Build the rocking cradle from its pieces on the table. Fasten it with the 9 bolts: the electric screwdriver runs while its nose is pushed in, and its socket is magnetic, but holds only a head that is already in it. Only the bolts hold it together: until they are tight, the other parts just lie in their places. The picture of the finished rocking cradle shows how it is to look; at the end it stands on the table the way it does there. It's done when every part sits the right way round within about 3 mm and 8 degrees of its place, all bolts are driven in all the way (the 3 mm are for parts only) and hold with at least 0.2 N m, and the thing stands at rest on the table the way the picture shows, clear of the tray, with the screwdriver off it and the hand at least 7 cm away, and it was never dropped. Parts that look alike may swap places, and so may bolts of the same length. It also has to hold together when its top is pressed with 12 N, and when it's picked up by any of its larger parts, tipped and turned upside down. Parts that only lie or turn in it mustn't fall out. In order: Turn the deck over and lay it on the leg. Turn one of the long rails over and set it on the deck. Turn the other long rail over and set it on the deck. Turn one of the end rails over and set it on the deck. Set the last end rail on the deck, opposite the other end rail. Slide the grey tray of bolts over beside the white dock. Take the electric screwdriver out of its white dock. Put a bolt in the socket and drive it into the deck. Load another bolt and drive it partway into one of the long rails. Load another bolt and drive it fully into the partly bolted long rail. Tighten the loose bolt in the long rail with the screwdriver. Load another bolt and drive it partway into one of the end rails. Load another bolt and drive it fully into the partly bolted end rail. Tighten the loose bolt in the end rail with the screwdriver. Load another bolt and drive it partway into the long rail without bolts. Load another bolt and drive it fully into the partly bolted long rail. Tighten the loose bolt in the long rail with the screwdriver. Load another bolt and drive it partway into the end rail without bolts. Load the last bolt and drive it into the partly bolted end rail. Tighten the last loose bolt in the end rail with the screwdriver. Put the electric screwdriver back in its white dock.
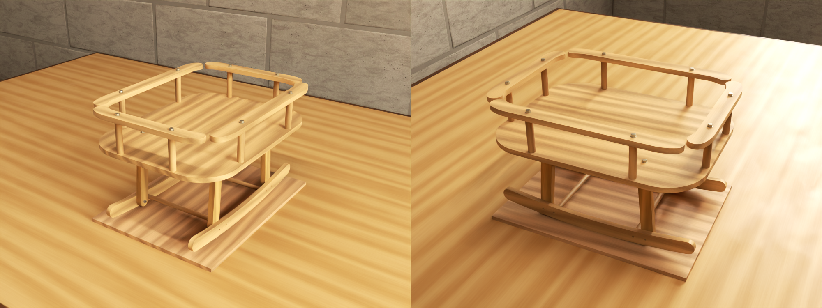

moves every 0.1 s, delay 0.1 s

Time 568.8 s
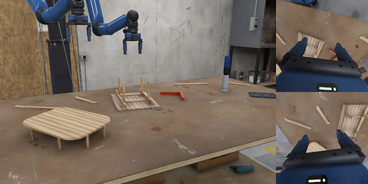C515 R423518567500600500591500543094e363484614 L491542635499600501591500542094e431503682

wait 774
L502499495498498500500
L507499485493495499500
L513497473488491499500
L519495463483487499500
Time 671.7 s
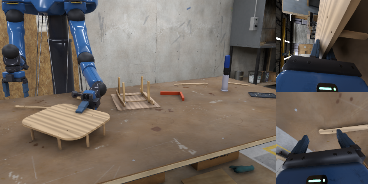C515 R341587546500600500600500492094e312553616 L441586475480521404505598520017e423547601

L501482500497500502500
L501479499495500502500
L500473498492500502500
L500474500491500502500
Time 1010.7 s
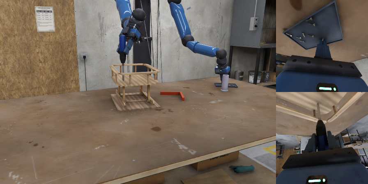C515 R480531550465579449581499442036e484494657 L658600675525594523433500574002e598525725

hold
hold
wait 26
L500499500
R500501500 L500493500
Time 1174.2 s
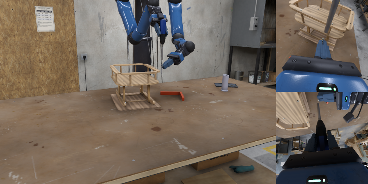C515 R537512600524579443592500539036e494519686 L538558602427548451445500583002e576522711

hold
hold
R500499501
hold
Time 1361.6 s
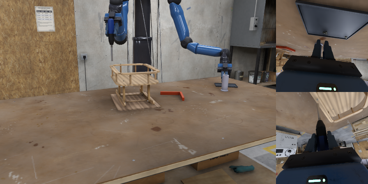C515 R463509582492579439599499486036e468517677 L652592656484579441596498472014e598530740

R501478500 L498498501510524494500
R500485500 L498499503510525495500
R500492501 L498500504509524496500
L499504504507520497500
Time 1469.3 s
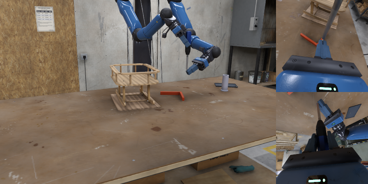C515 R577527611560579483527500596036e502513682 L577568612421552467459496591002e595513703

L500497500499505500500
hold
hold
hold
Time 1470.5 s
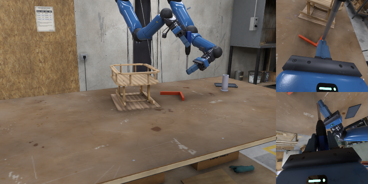C515 R577527611560578483527500596036e502513682 L577568612419551472465497594000e597508698

hold
hold
hold
hold
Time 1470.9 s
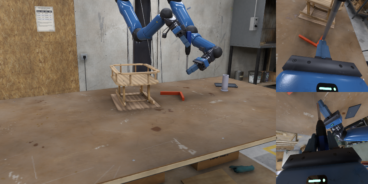C515 R577527611560578484527500596036e502513682 L577568612419551472465497594000e597508698

hold
hold
hold
hold
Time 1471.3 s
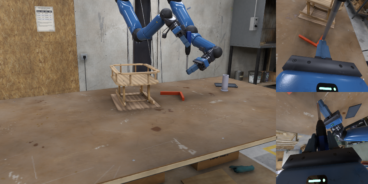C515 R577527611560578483527500596036e501513682 L577568612419551472466497594000e597508698

hold
hold
hold
hold
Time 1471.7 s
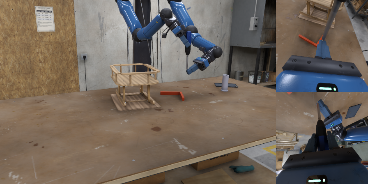C515 R577527611560578483527500596036e501513682 L577568612419551472466497594000e597508698

hold
hold
hold
hold
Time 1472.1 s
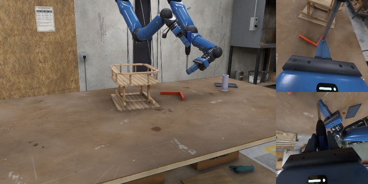C515 R577527611560578484527500596036e501513682 L577568612419551472465497594000e597508698

hold
hold
hold
hold
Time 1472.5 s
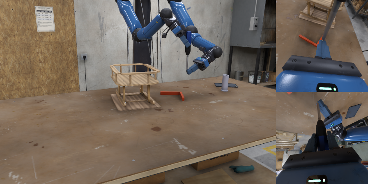C515 R577527611560578483527500596036e502513682 L577568612419551472465497594000e597508698

hold
hold
hold
hold
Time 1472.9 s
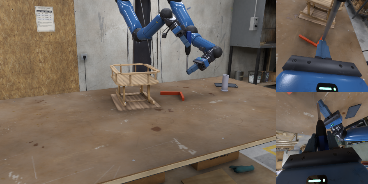C515 R577527611560578483527500596036e502513682 L577568612419551472465497594000e597508698

hold
hold
hold
hold
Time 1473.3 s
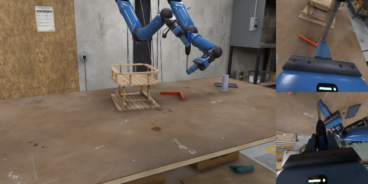C515 R577527611560578483527500596036e502513682 L577568612419551472465497594000e597508698

hold
hold
hold
hold
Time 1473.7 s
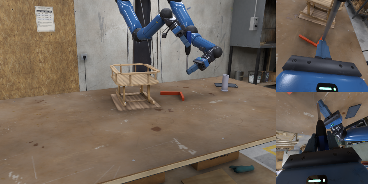C515 R577527611560579484527500596036e502513682 L577568612419551472465497594000e597508698

hold
hold
hold
hold
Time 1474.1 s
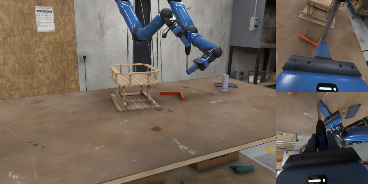C515 R577527611560578483527500596036e502513682 L577568612419551472465497594000e597508698

hold
hold
hold
hold
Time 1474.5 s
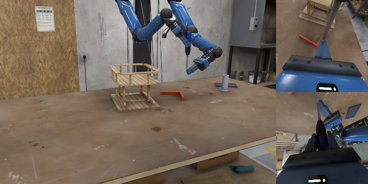C515 R577527611560578483527500596036e501513682 L577568612419551472465497594000e597508698

hold
hold
hold
hold
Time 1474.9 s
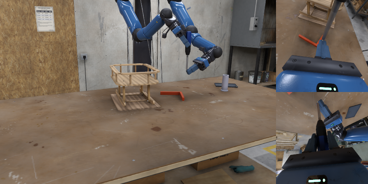C515 R577527611560578483527500596036e501513682 L577568612419551472466497594000e597508698

hold
hold
hold
hold
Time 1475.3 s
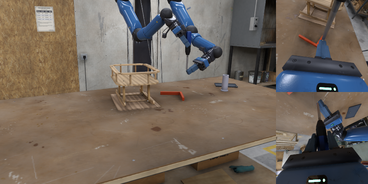C515 R577527611560579484527500596036e502513682 L577568612419551472465497594000e597508698

hold
hold
hold
hold
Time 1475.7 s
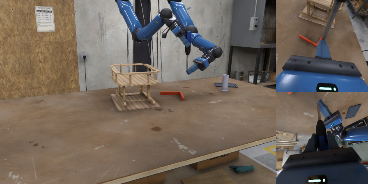C515 R577527611560578483527500596036e501513682 L577568612419551472465497594000e597508698

hold
hold
hold
hold
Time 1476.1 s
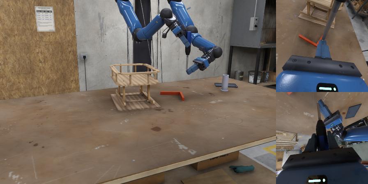C515 R577527611560578483527500596036e501513682 L577568612419551472465497594000e597508698

hold
hold
hold
hold
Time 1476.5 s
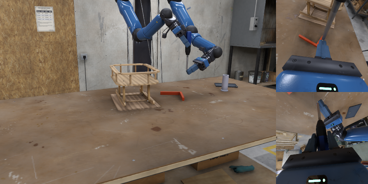C515 R577527611560578483527500596036e501513682 L577568612419551472466497594000e597508698

hold
hold
hold
hold
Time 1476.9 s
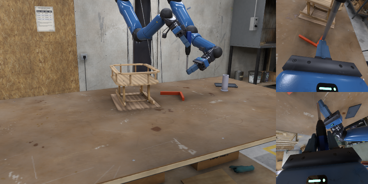C515 R577527611560578483527500596036e501513682 L577568612419551472465497594000e597508698

hold
hold
hold
hold
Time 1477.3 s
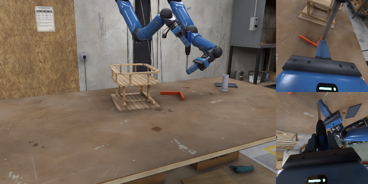C515 R577527611560578483527500596036e501513682 L577568612419551472466497594000e597508698

hold
hold
hold
hold
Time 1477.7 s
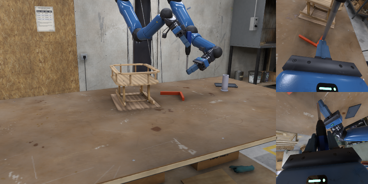C515 R577527611560578483527500596036e501513682 L577568612419551472465497594000e597508698

hold
hold
hold
hold
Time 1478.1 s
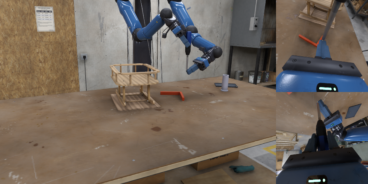C515 R577527611560578483527500596036e501513682 L577568612419551472465497594000e597508698

hold
hold
hold
hold
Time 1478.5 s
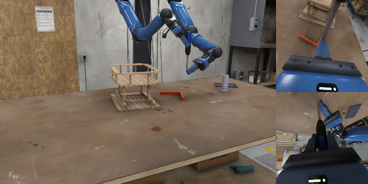C515 R577527611560578483527500596036e501513682 L577568612419551472465497594000e597508698

hold
hold
hold
hold
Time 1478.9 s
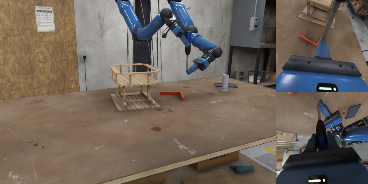C515 R577527611560578483527500596036e501513682 L577568612419551472465497594000e597508698

hold
hold
hold
hold
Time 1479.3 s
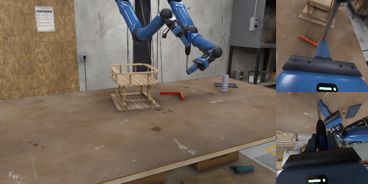C515 R577527611560578483527500596036e501513682 L577568612419551472465497594000e597508698

hold
hold
hold
hold
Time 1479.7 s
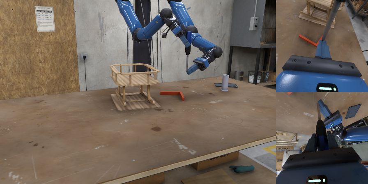C515 R577527611560578483527500596036e502513682 L577568612419551472465497594000e597508698

hold
hold
hold
hold
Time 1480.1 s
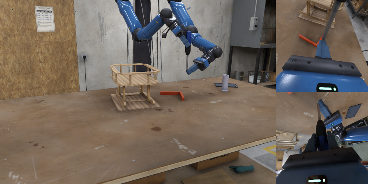C515 R577527611560579483527500596036e502513682 L577568612419551472465497594000e597508698

hold
hold
hold
hold
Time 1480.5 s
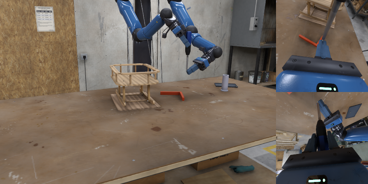C515 R577527611560578483527500596036e501513682 L577568612419551472465497594000e597508698

hold
hold
hold
hold
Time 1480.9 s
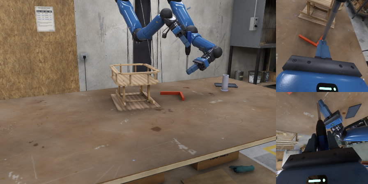C515 R577527611560578483527500596036e502513682 L577568612419551472465497594000e597508698

hold
hold
hold
hold
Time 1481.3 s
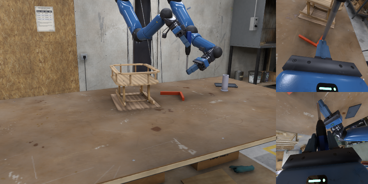C515 R577527611560578483527500596036e501513682 L577568612419551472465497594000e597508698

hold
hold
hold
hold
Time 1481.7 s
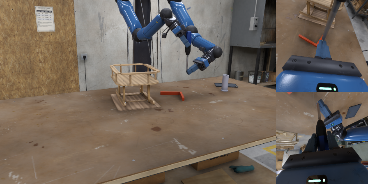C515 R577527611560578483527500596036e502513682 L577568612419551472465497594000e597508698

hold
hold
hold
hold
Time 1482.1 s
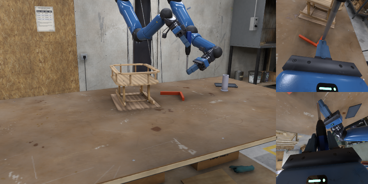C515 R577527611560578483527500596036e501513682 L577568612419551472465497594000e597508698

hold
hold
hold
L500499500500500500514
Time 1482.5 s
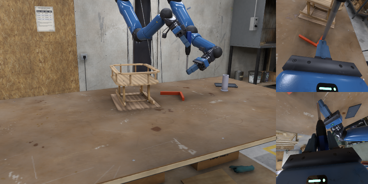C515 R577527611560578483527500596036e501513682 L577568612419552472465497594000e597508698

L500499500500500500510
hold
hold
hold
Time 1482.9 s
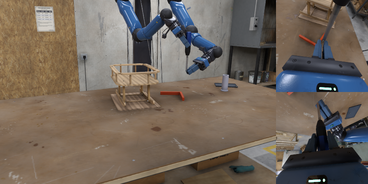C515 R577527611559579484527499596036e502513682 L577568612419552472466497594012e597508698

hold
R499495501 L501500502
R499489501 L505502503
R498482499500501500500 L511496502499500500500
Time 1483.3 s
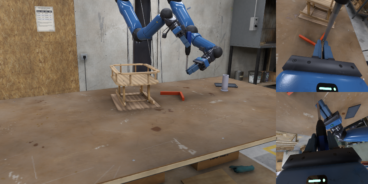C515 R577526611559579484527499596036e502513681 L577568612419552472465497594010e598508698

R496476494500502500500 L516481501498501499500
R490473485500505500500 L521472502494502496500
R480473474500510500500 L528472506487505490500
R471476468500513500500 L533479510483508485500
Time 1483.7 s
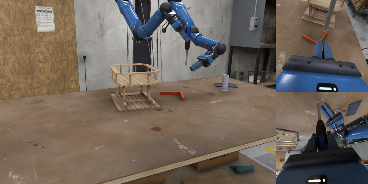C515 R575518607558579482531499595036e503509678 L584561613420552471467502594010e599510701

R466480466500515501500 L535489513482509482500
R464484466501516501500 L535498514482509481500
R462489466501516500500 L533502515482510480500
R460491466500516500500 L532505516483511479500
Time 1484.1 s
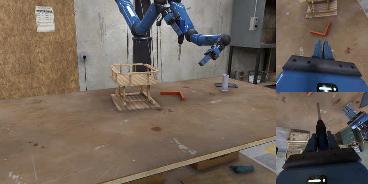C515 R559509590551580469554498584036e498504669 L602556619433565464487538592010e601517711

R460493467499516500500 L532507517484511479500
R459493469500515500500 L532508517486512479500
R458494472500515500500 L532508517487513478500
R456494473499516500500 L532508517488514478500
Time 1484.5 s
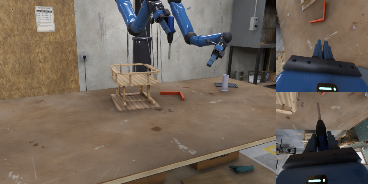C515 R541506575542580458572498569036e492501664 L616560626449575458520558579010e601521718

R455496475499515500500 L531508518489514477500
R453497477500515500500 L531508519491514477500
R452496478500515500500 L531509521492515477500
R453495479499515500500 L531509521493515477500
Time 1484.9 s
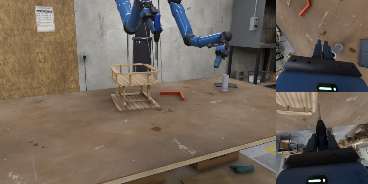C515 R520505564531580449587498550036e485499660 L630563635467583455556556562010e600524725

R452496481499515501500 L530511520495516477500
R452497484499515501500 L530513521497516476500
R452497485499515500500 L531516524498516476500
R452498486499514500500 L530522525499517477500
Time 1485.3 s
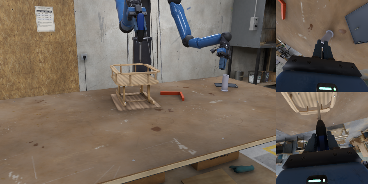C515 R499504555518580442596499529036e478496658 L644569644487588455585533540010e598527731

R451500488498514500500 L530529523501516478500
R454503489498513500500 L525536521502514481500
R460509490499511500500 L517541517502510487500
R471512492499508500500 L508540513501506492500
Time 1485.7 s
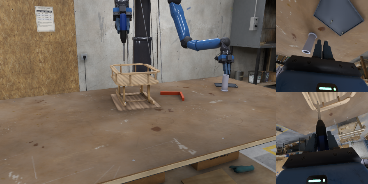C515 R478506549506579438600499508036e471495656 L656583654503590458598505518010e597529736

R485515497500504501500 L503531508
R496512500 L500520504500500499500
R500505502 L500509502
R500499502499500500500
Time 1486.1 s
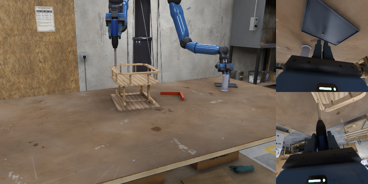C515 R472512547502579438600500503036e470497657 L657595657506591458599500514010e596530737

R500498502
hold
hold
R501499501
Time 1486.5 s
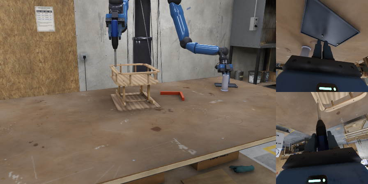C515 R472512547502578438600500503036e470497658 L657595657506591458599500515010e596530737

hold
hold
hold
hold
hold
